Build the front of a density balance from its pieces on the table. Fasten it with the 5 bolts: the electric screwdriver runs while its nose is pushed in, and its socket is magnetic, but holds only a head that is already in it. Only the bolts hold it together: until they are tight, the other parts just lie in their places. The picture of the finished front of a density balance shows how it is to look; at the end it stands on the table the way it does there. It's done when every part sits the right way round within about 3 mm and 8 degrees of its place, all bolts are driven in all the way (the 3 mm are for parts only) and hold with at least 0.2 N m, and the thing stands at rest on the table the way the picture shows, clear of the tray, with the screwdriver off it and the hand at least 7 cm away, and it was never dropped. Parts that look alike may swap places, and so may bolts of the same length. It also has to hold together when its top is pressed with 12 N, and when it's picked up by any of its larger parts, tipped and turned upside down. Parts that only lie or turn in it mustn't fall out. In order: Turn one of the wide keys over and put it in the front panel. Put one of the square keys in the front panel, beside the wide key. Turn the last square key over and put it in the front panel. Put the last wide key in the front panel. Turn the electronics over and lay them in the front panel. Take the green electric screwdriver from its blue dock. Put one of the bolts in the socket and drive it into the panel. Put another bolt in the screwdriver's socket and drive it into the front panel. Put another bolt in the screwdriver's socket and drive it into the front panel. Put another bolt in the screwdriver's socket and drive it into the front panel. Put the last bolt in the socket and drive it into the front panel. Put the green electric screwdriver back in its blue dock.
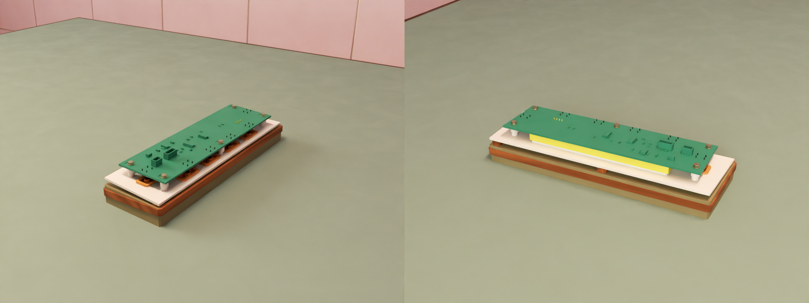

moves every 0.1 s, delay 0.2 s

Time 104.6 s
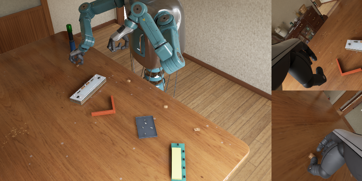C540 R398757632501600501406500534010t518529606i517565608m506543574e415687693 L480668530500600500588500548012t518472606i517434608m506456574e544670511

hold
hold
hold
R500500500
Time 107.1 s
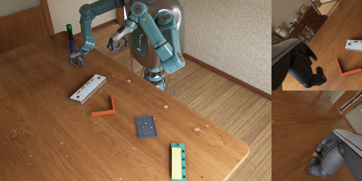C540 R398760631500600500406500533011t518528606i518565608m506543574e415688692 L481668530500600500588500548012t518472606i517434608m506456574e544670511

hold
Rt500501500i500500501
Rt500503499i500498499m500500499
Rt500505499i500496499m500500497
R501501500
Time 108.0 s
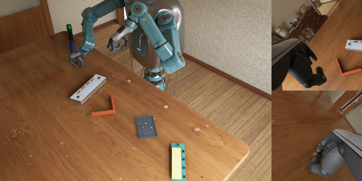C540 R398760632500600500406500534004t518533605i518561606m506543571e418695694 L480668530500600500588500548012t518472606i517434608m506456574e544670511

Ri500498500m500500497
Rt500502500i500497500m500500497
Ri500498500m500500497
Rt500502500i500497500m500501498
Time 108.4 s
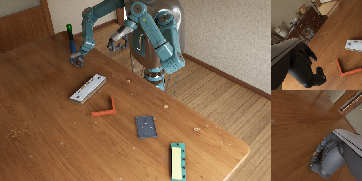C540 R398760632500600500406500534001t518535605i518559606m506543567e418695694 L480668530500600500588500548012t518472606i517434608m506456574e544670511

Rt500503499m500501498
hold
Ri501497499
Ri501496499m500501499e520532506
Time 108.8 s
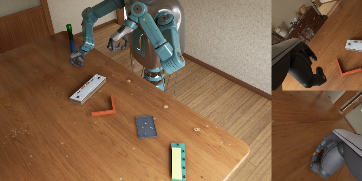C540 R398760632500600500406500534001t518535606i518559607m506544564e418695694 L481668530500600500588500548012t518472606i517434608m506456574e544670511

hold
Rt500504499
hold
hold
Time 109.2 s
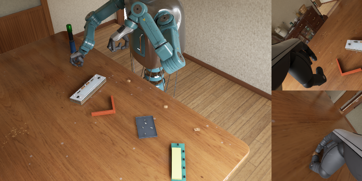C540 R398760631500600500406500534002t518535606i519558607m506545563e423703696 L481668530500600500588500548012t518472606i517434608m506456574e544669511

hold
Rt501504498
hold
hold
hold
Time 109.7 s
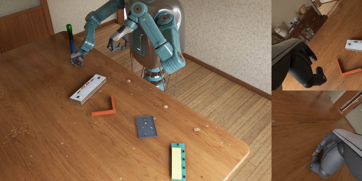C540 R398760631500600500406500533002t518535606i519558607m506545563e423703696 L481668530500600500588500548012t518472606i517434608m506456574e544669511

R500501501
R500499501 Le505496499
R500497501
R500493500
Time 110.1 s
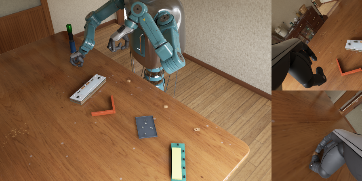C540 R398760631500600500406500533002t518535606i519558607m506545563e423703696 L481668530500600500588500548012t518472606i517434608m506456574e544669511

R500488500
R500484500
R500478500
R500473499
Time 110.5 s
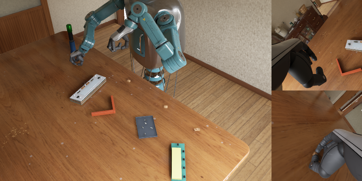C540 R398757632500600500406500534002t518535606i519558608m506545563e423702696 L480668530500600500588500548012t518472606i517434608m506456574e545668511

R501471498499501499500e494488499
R501472497498502497500
R502478494496503494500
R504484490493505491500e495493495
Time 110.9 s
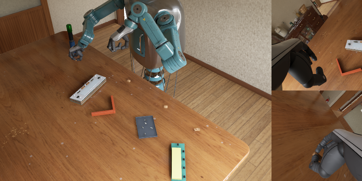C540 R398746631500600499406501534002t518535606i519558608m506545563e421699696 L480668530500600500588500548012t518472606i517434608m506456574e545668511

R506488487491507488500e494490495
R508491486491507486500t500504499i500496498e495490496
R508492486490507486500e496490497 L495504504505496498500e496497500
R508493486490507486500e495491499 L489511509511491495500e491495499
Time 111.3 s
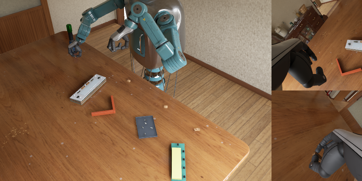C540 R400738627513599490410516540001t518535606i519558608m506545563e418695695 L480668530500600500588500548012t518472606i517434608m506456574e545668511

R506493487490508486500e496491501 L482518514516486493500e487493499
R506494488490508486500 L478522517520483492500e486493500
R506493488489507487500 L478524519522481492500e487493500
R508493487490507486500e501504501 L479525519522481491500e489493500
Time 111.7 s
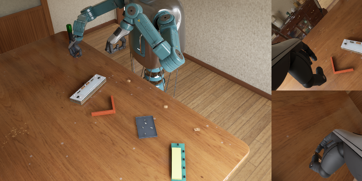C540 R405735621531591474420540545001t518536606i518558608m506545563e417691694 L476672534505599515581487557012t518472606i517434608m506456574e542666510

R507492486490508486500 L478525518522481491500e490494501
R508492485490508487500 L478524519522481492500
R509493485490507487500 L479525519522481492500
R509493485490507486500 L479527519522481491500
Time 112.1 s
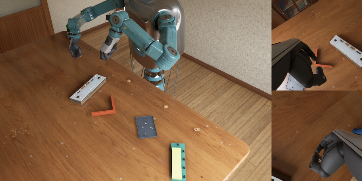C540 R408731614544578457436562546001t518536606i518558608m506545563e417692694 L467682544509587548560457568012t518472606i517434608m506456574e536663511

R508493485489507486500 L479526518522481491500e489515503
R509494486489508486500 L480526518522481491500
R509494487490508486500i501495497 L481525518522480491500
R509494488490507487500 L481526519522480491500
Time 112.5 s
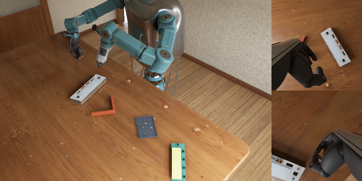C540 R412727607553561441455579541001t518536606i518558608m506545563e419695693 L457692553501566575533429562012t518472606i517434608m506456574e530669512

R509495488490507487500 L480527520522481492500
R509495488490508486500 L480527519522481492500
R509495487490507486500 L481527520522481491500
R510495486490507486500 L481527521522481491500
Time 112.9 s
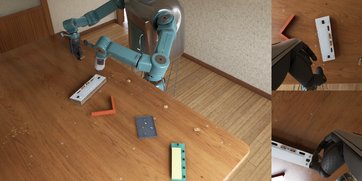C540 R417724601556540427477592533001t518536606i518558608m506545563e421700694 L448702562484539591507409540012t518472606i517434608m506456574e527678514

R511494485490507486500 L481525523520483492500
R510492485490508487500 L482522525517485493500
R509493487491507489500 L484515527511489495500
R508494489492505490500 L485509528506494498500
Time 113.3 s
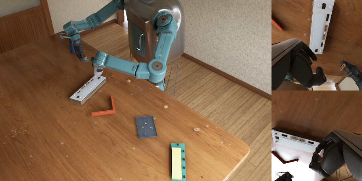C540 R421721595554517417500598520001t518536606i518558608m506545563e425706693 L438713571462512592488401508012t518472606i517434608m506456574e526689518

R505497493495503494500 L486503528503497499500
L487502527
L489500522
R500500500500500500500 L491500517
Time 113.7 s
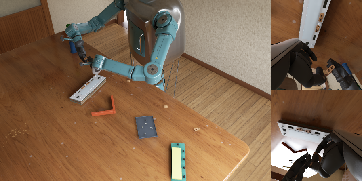C540 R424718590548501412515598509001t518536606i518558608m506545563e429710693 L431717582453503588483402495012t518472606i517434608m506456574e521695523

L493500512
L495501509
L497501505
L499500502
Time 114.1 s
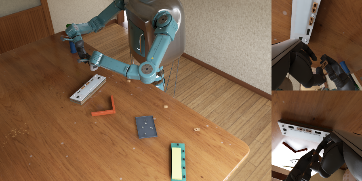C540 R424718590548500412515598509001t518536606i518558608m506545563e429711693 L427717590453503588483402495012t518472606i517434608m506456574e515696526

hold
hold
hold
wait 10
Rt499503498
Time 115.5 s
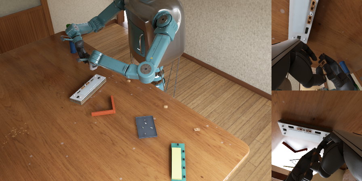C540 R424718590548501412515598509001t518536606i518558608m506545563e429711693 L426717591453504588483402495012t518472606i517434608m506456574e514697526

hold
hold
hold
hold
hold
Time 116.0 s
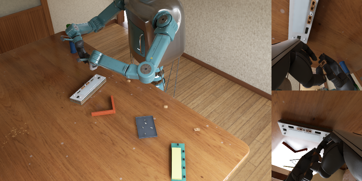C540 R424718590548501412515598509002t517535606i518558607m506545563e429711693 L426717591453503588483402495012t518472606i517434608m506456574e514697526

Rt500504499
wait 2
Ri501496498
Rt500503499m500499501 L499500502
Rm500499502 L499501504501500498500
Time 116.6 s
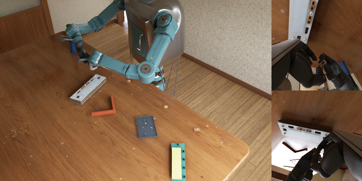C540 R424718590548501412515598509001t518535607i518558607m506545563e429711693 L426717591453503588483402495012t518472606i517434608m506456574e514697526

L498501505501500497500
Rt500503498 L497500505501501497500
Rm500500501 L497500506501501498500
L498501505501500499500
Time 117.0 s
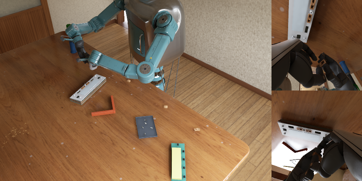C540 R424718590548501412515598509001t518535607i519558608m506544564e429711693 L426717593453504588481402494012t518472606i517434608m506456574e513697527

L499500504
L499500503
hold
hold
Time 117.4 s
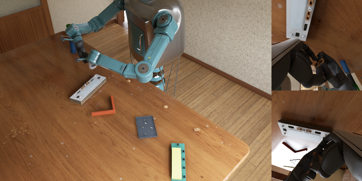C540 R424718590548501412515598509001t518535606i519558608m506544565e429711693 L425717595453504588479403493012t517472606i517434608m506456574e511697528

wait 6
Lt500500501
hold
hold
hold
hold
Lt500501500
hold
hold
hold
hold
Lt501500500
hold
hold
hold
Lt500499500i500501500
Lt500495500i500505500
hold
Li501505500
Li501505500
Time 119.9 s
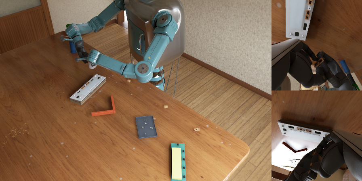C540 R424718590548501412515598509001t518535606i519558608m506544565e429711693 L425717595453503588479403493010t517471606i518435608m506456574e511697528

Lt501498500i501505500
Lt500503500i500505500
Lt501501499i500501499
Lt500498498i500502498m500500499
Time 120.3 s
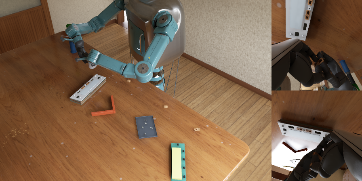C540 R424718590548501412515598509001t518535606i519558608m506544565e429711693 L425717595453503588479403493004t517468607i519441608m506456574e511697528

R500500500i500497498 Lt501496498i501503497m500500497
hold
Lt501497499i501504499m500500497
Lm500500497
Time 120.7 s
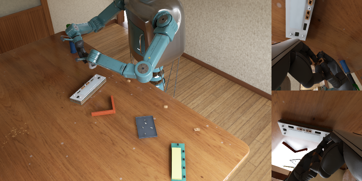C540 R424718590548501412515598509001t518535606i519558607m506544565e429711693 L425717595453503588479403493003t517467605i519443607m506456573e511697528

Lt500499500m500500497
Lm500500497
Lm500500497
Rt500503499i501497499m500500499
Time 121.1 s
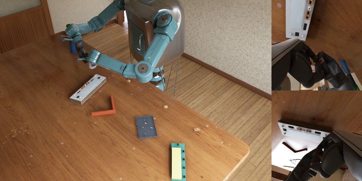C540 R424718590548501412515598509001t518535606i518558607m506544565e429710693 L425717595453504588479403493001t518466606i519443607m506456569e511697528

hold
Rm500500498
hold
Rt500501499i500499499m500500499
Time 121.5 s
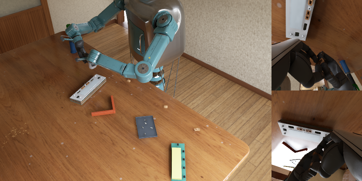C540 R424717590548501412515598509000t518536606i519557607m506544564e429710693 L425718595453504588479403493001t518466606i519443608m506456566e511697528

Rt500499500i500501500m500500501
hold
Rt500498500i500502500
Rt500497500i500503500
Rt500495500i499505500
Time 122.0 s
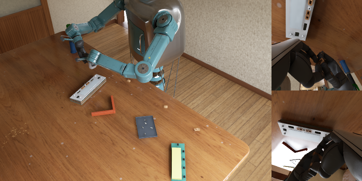C540 R424718590548501412515598509001t518535606i519557607m506544564e429710693 L425717595453503588479403493001t518466606i519443608m506456566e511697528

Rt499491501i498512501m500499504
Rt499489502i497513501m500499507
Rt499492501i497512502m500499507 Li500503498
Rt499497500i499502501m500500505 Lt499497499i500505498
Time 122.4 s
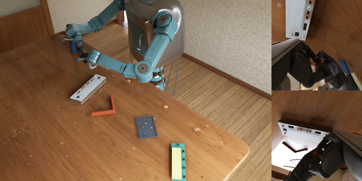C540 R424717590548500412515598509007t518530606i519561606m506544565e429710693 L425718595453504588479403493001t519466606i519443608m506456566e511697528

Rt500501499i500498500m500500503
Rt500503500m500500502 Li501504498
Ri500498500
hold
